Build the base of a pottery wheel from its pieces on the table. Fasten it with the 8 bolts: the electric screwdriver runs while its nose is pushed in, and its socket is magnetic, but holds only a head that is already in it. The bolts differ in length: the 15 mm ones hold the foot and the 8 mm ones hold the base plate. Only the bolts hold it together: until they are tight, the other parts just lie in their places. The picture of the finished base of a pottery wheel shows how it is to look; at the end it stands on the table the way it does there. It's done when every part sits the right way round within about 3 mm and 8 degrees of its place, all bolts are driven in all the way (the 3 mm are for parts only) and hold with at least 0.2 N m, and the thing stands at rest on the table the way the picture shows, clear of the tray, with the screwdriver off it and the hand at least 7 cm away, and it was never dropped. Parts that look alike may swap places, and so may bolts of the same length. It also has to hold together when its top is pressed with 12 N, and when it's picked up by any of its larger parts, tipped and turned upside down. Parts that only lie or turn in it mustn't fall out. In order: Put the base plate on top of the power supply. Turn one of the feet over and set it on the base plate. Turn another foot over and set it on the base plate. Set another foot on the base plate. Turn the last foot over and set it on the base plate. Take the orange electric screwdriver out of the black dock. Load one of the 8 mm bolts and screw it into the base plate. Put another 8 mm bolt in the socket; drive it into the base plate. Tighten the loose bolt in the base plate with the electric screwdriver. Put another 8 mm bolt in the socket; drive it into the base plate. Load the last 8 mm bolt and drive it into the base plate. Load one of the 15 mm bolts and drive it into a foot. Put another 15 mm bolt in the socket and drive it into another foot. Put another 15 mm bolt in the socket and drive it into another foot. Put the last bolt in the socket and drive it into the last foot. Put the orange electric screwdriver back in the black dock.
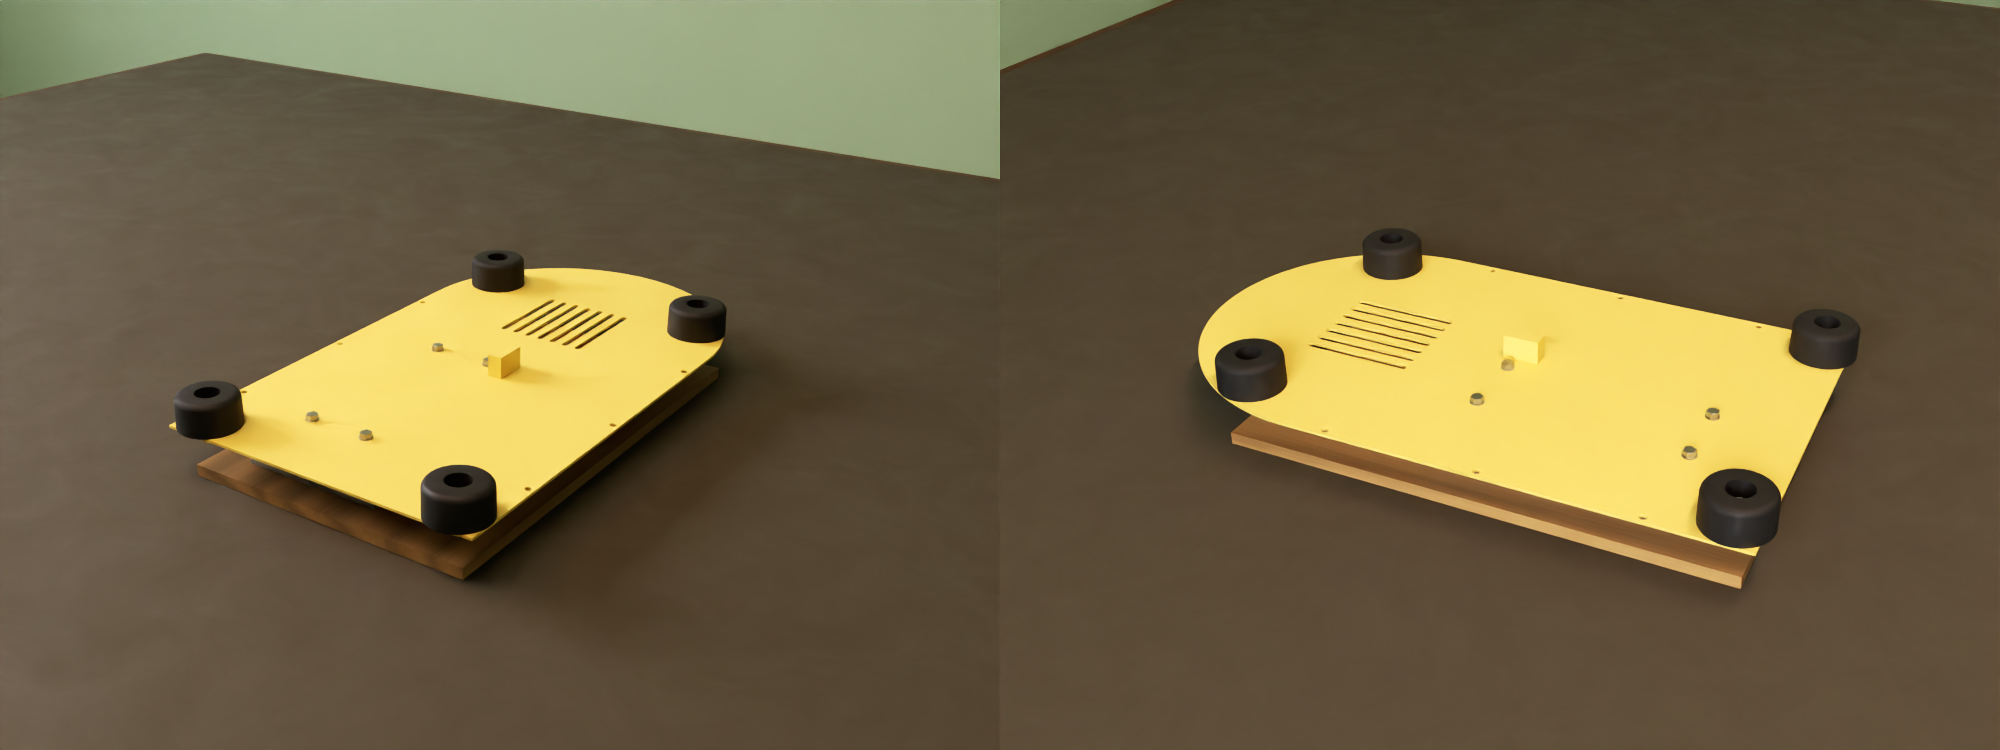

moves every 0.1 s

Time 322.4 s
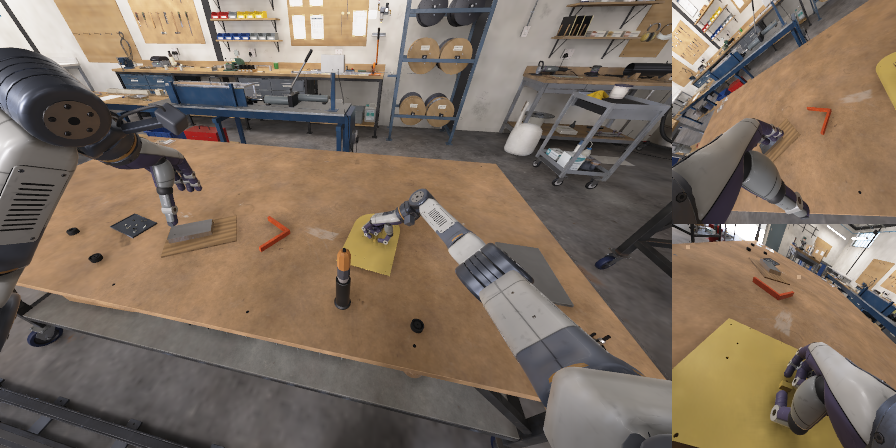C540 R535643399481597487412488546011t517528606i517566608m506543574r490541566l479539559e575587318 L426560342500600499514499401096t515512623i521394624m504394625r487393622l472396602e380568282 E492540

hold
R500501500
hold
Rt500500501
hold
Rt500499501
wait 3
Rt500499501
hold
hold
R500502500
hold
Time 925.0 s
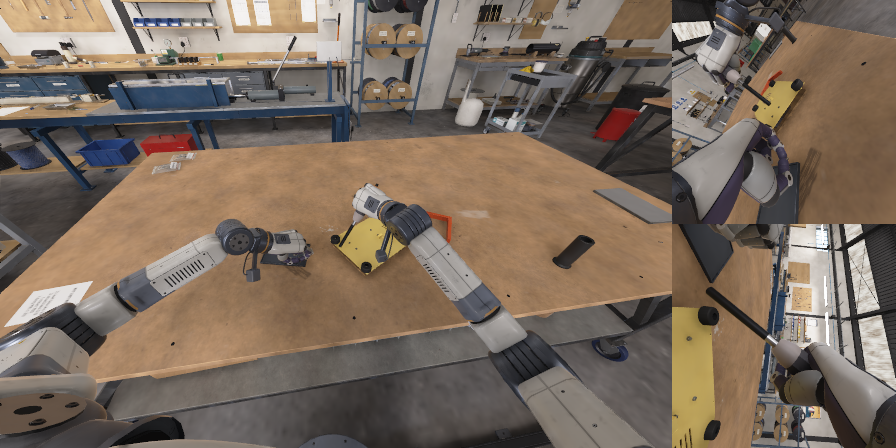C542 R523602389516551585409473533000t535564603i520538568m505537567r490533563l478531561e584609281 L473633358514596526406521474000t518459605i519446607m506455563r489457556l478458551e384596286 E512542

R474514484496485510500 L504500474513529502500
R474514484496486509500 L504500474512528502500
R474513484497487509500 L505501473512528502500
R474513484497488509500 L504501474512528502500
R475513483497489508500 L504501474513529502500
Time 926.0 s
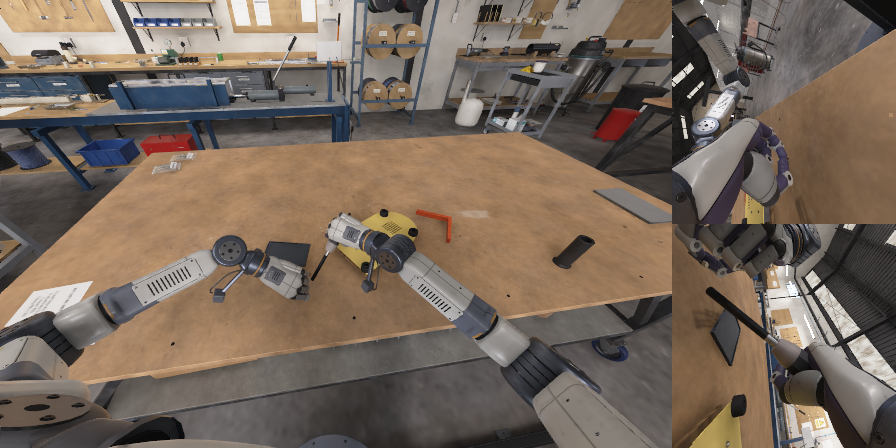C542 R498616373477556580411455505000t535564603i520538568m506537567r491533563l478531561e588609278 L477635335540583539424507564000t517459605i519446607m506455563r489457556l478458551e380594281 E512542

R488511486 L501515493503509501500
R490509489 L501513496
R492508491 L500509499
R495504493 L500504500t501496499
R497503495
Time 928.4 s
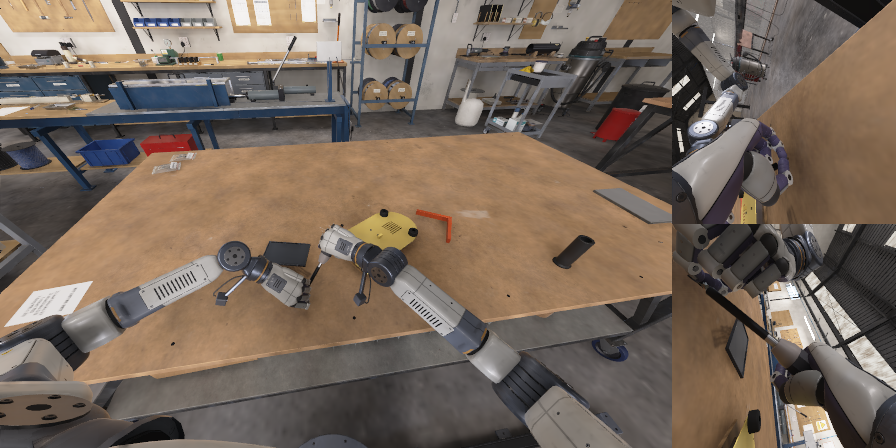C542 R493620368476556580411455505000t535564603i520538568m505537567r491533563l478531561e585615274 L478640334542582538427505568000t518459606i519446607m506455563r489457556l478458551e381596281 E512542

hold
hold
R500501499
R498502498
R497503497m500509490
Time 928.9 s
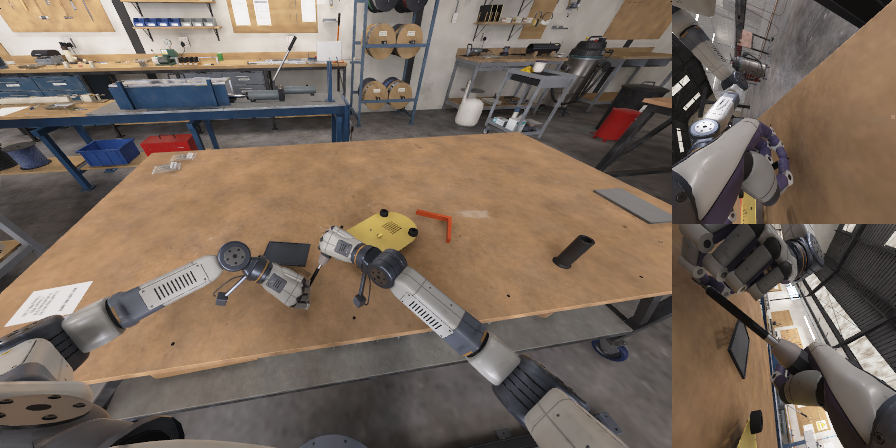C542 R493621367476556579411455505000t535564603i520538568m505537567r491533563l478531561e585616273 L478640333542582538427505568000t518459606i519446607m506455563r489457556l478458551e381596281 E512542

R497503497
R497504496 L500499500
R497505496
R496505496
R496506496
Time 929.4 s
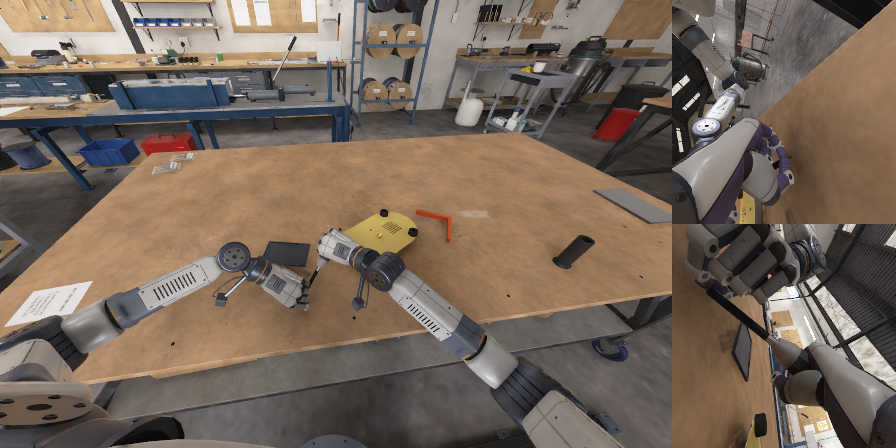C542 R492623366476556579411455505000t535564603i520538568m505537567r491533563l478531561e584616272 L477640333542582538427505568000t519459606i519446607m506455563r489457556l478458551e381596281 E512542

R496506496
Rm500509491 Lt499496497
hold
L502497502501500500500
R498500498 L502498502
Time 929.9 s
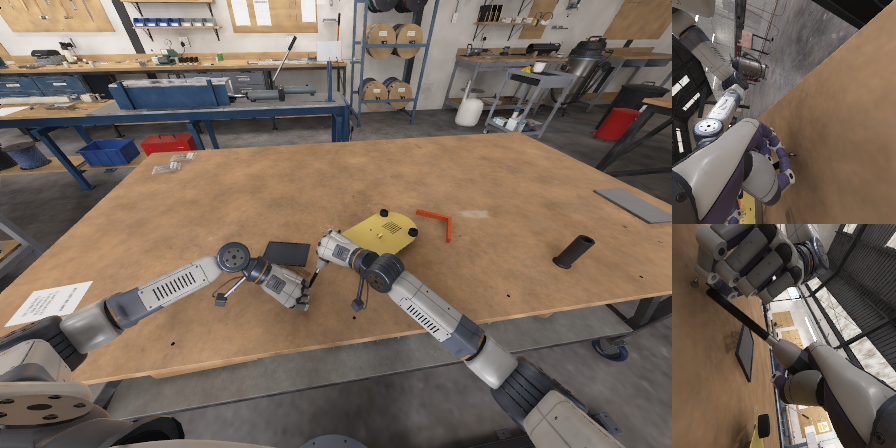C542 R492624366476556579411455504000t535564603i520538568m506537567r491533563l478531561e584616272 L477640333542582538427505569000t520459605i520448606m506455563r489457556l478458551e381596281 E512542

R500497500
R501496501 Lt498497499i500501500m500500501
R501496501 Lt497500500i499499501m500501505r500500503l501502503
Lt498506501i499493502m500501506r501504506l501502506
R500497500 L501499501t498505501i499495502m500502507r500502505l501502507
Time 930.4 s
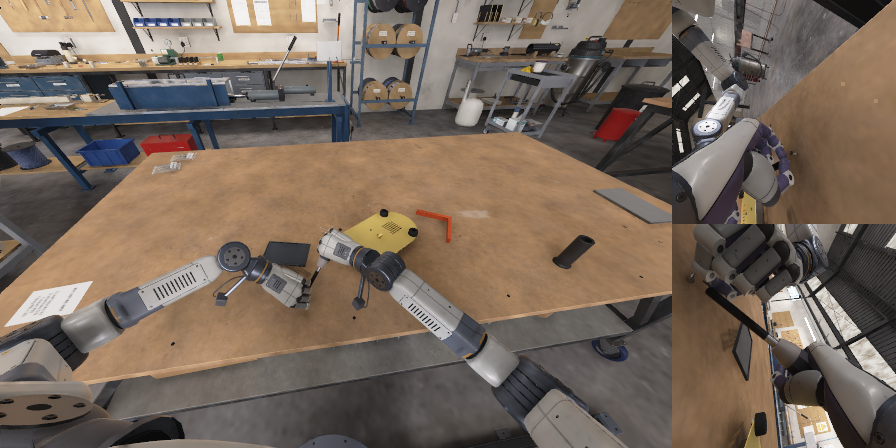C542 R492623367476556580411455504000t535564603i520538568m506537567r491533563l478531561e585616273 L478640333542582539427505569000t519461606i519445606m507456568r490459561l479460555e381596281 E512542

R500497500 Lt498508501i499492502m500502505
R501496500 L500499500i499494502m500501504r500500502l500501503
R502496501 L500497500t499503500i499496500r500500502
R503495503 L500494500i499500500m500499502
R504494504 L500488500t500499500i500501499r500500502
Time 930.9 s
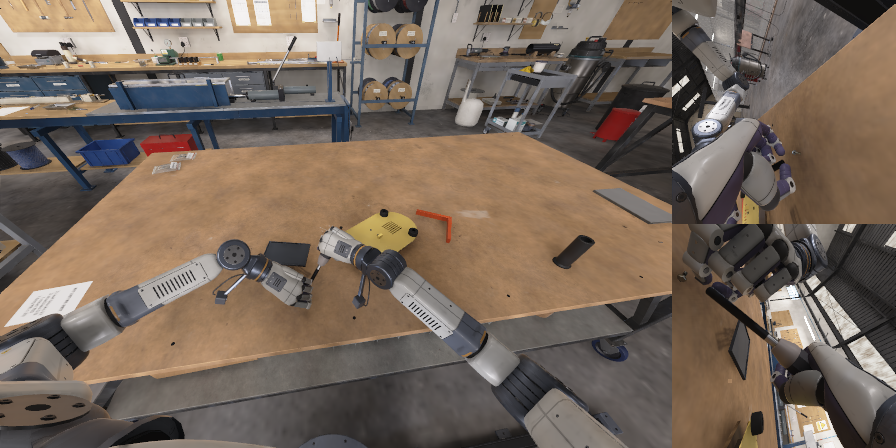C542 R493621367476556580411455505000t535564603i520538568m506537567r491533563l478531561e585616273 L478638334542582539427505569004t517467606i518439608m507457573r490459564l479461559e381596281 E512542

R504494504 L500482499r500500502
R504494504 L500478500i500501500m500499501
R503495503 L500478500
L500483500
R501498500
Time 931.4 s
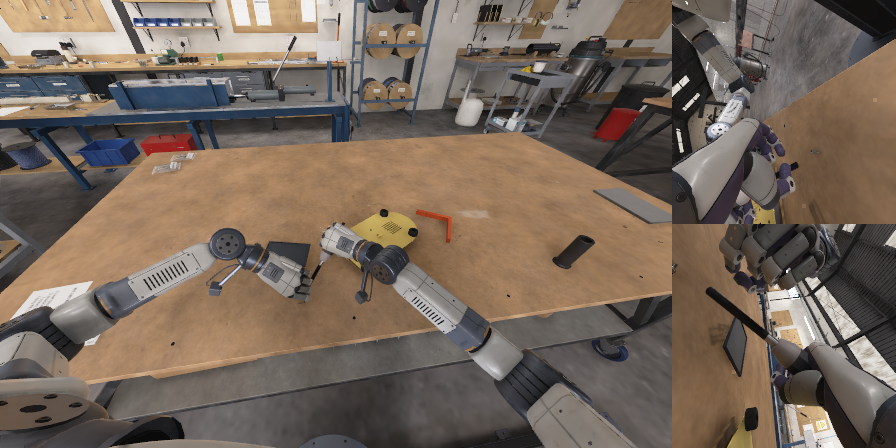C542 R494619369476556579411455505000t535564603i520538568m506537567r491533563l478531561e586614274 L478629334542582539427505569003t517466606i518439608m507456574r490460566l479461559e380592283 E512542

hold
hold
hold
L500500500
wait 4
Rm499509491 L499499499
L498497498
L497494497
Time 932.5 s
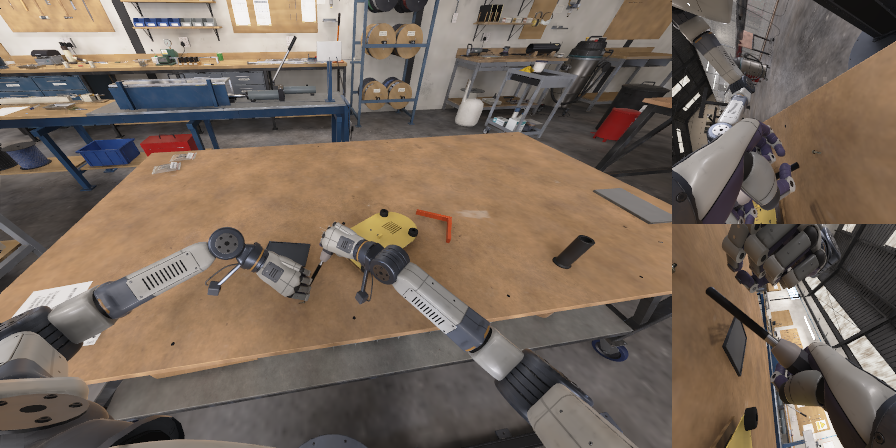C542 R494619369476556579411455505000t535564603i520538568m505537567r491533563l478531561e586614274 L478628333542582539427505569003t517466606i518440608m507456574r490460566l479461559e380592282 E512542

L496491496
L496491496
L497493496
L498496498
L499498499
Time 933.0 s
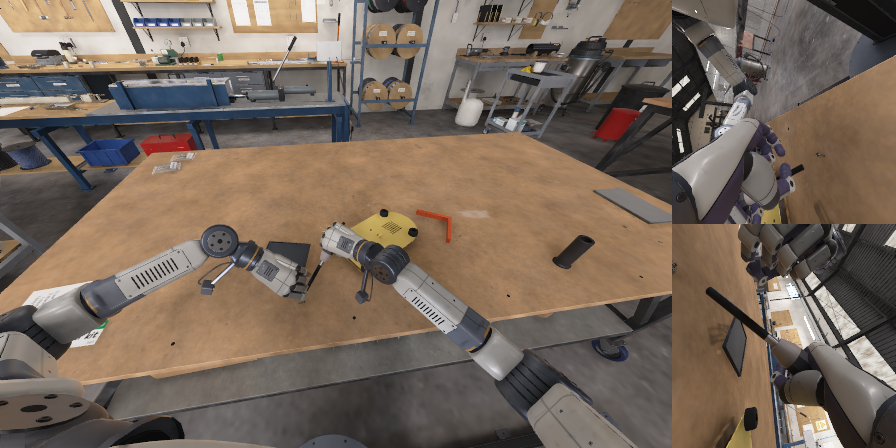C542 R494619369476556580411455505000t535564603i520538568m505537567r491533563l478531561e586614274 L476625332542582539427505569003t517466606i518440608m507456574r490460566l479461559e378589281 E512542

hold
hold
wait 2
R501498502m500509491 L500500500499499500500
R504496506 L500500501498497500500
R510493511499500500500 L500501504495493501500
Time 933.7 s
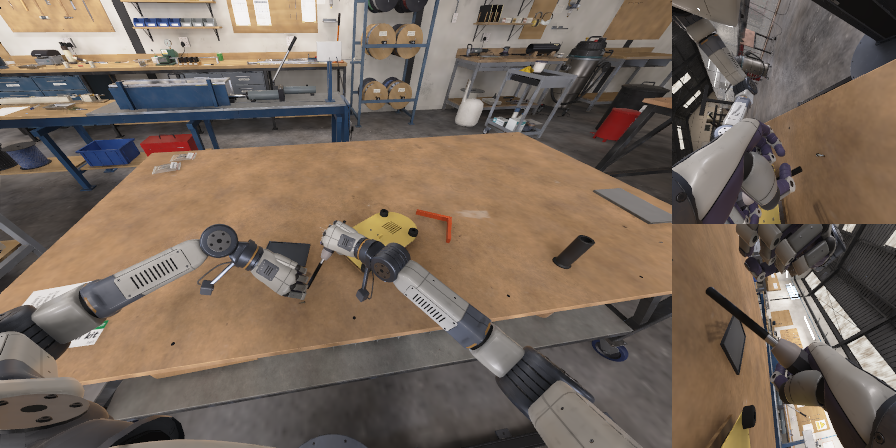C542 R496618370476556579411455505000t535564603i520538568m505537567r491533563l478531561e587613275 L476625332541583538425506566003t517466606i518440608m507456574r490460566l479461559e378589281 E512542

R516489517 L501502506492488502500
R521484523 L502502509488483502500
R525480528 L502502511486478503500
R526479529e517462520 L502502512484476503500
R524481527499500500500 L502503512483475503500
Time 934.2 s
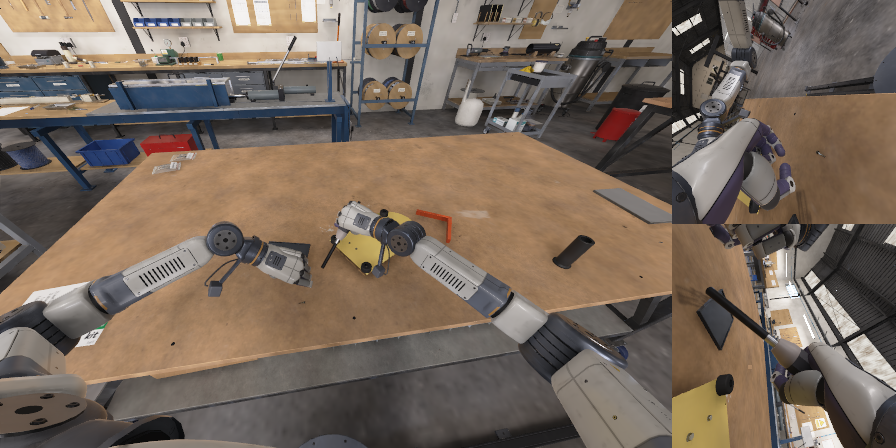C542 R506610383476556579411455505000t535564603i520538568m505537567r491533563l478531561e594599284 L476627336525593528408514536003t517466606i518440608m507456574r490460566l479461559e379590284 E512542

R518485521 L501503512483475503500
R513488515 L501503512483475503500
R507493508 L501502513484475503500
L501503513484475504500
L501503512484476504500
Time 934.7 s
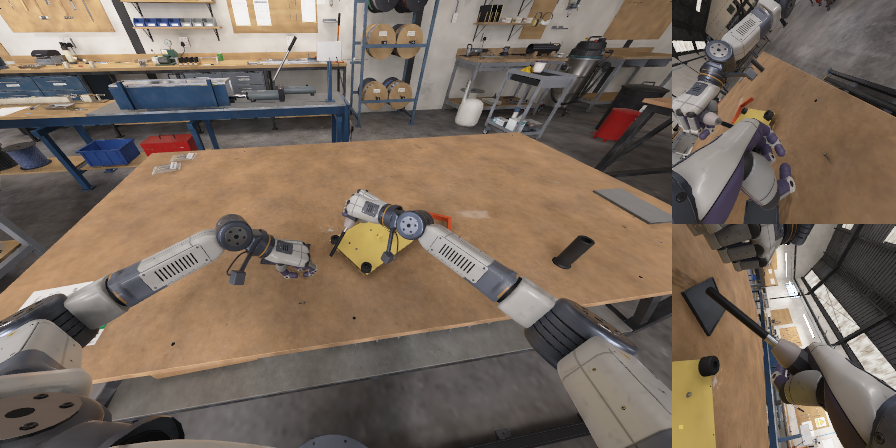C542 R511606388476556579411455505000t535564603i520538568m505537567r491533563l478531561e596593287 L476629342511599508401511489003t517466606i518440608m507456574r490460566l479461559e383591288 E512542

L501503511486479503500
L500502509489483502500
Rm500509490 L500501506492488501500
L500500503496493501500
hold
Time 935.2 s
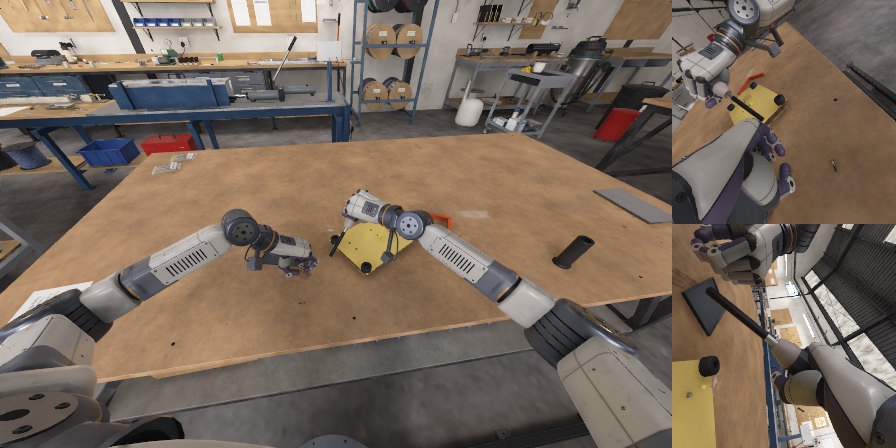C542 R511607388476556579411455505000t535564603i520538568m506537567r491533563l478531561e596593287 L476630345507600495406505466003t517466606i518440608m507456574r490460566l479461559e386593291 E512542

L500500500500499500500
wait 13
Rm499509491
hold
hold
Rm500509491
hold
hold
hold
hold
hold
hold
hold
hold
hold
L500500499500502500500
L500500499500505500500
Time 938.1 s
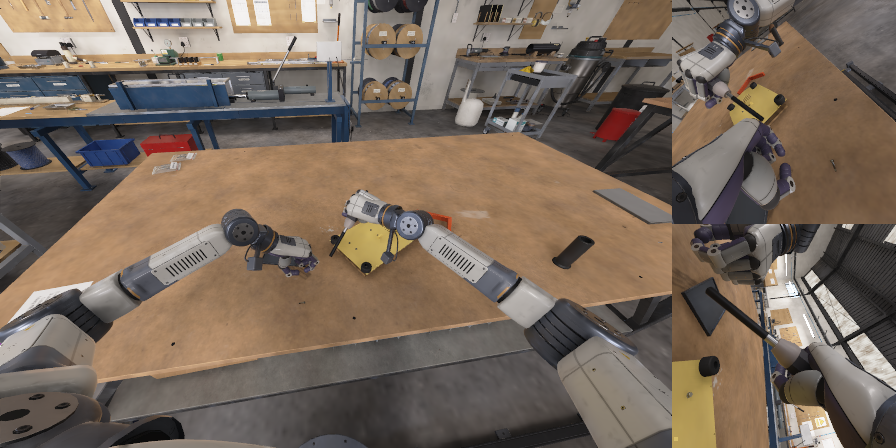C542 R511607388476556579411455505000t535564603i520538568m505537567r491533563l478531561e596593287 L476630345508600494406505467003t517466606i518440608m507456574r490460566l479461559e386593291 E512542

L501500497500511500500
L501501495500516500500
L502502493500522500500
Rr498510490 L502502492500526500500
L503501491500529500500
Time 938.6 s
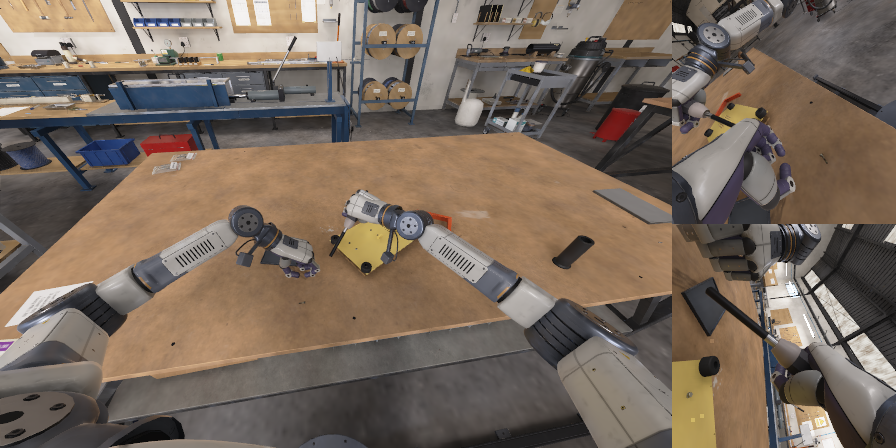C542 R511607388476556579411455505000t535564603i520538568m505537567r490533563l478531561e596593287 L477630342506600492400506501003t517466606i518440608m507456574r490460566l479461559e389594294 E512542

L502501491500529501500
L502501491500529501500
R501499500499499500500 L502501491500529500500
Rr499511490 L502501491499530500500
L502502491499530500500
